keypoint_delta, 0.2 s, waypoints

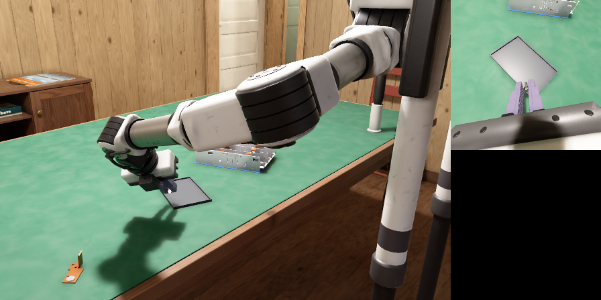R -131 416 872, 30 75 60, 95 -25 -16, 11. Base. Camera 1224, 0 35 94, 100 0 0

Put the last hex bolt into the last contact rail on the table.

R490490481501517472480519484 B500500500
